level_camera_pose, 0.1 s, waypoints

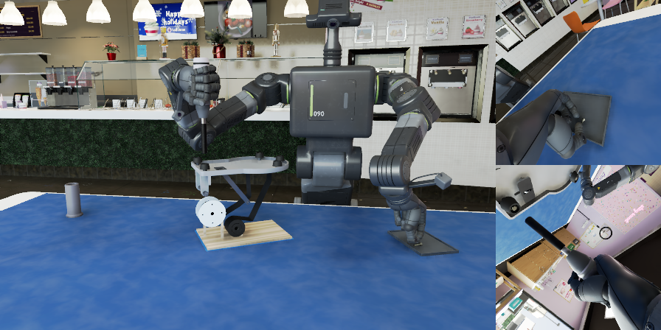R -115 12 842, -15 8 -98, 98 12 -14, 0, tips 36 63 103, 20 35 71, 5 34 71, -9 30 66, -21 28 66. L 403 370 891, 12 99 -8, -61 1 -79, 3, tips 17 -34 106, 18 -60 108, 7 -44 74, -10 -40 66, -21 -39 59. Base. Camera 381, 0 20 98, 100 1 0
R471503460485508402598512486000t500500500i500500500m500500500r500500500l500500500 L601592473512599492439501421003t500500500i500500500m500500500r500500500l500500500 B500500500

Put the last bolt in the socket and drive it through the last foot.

R471503460484509402598512485000t499502499i501510484m499509486r499514489l499512481 L601594473512599492439501421004i500499500l499500500
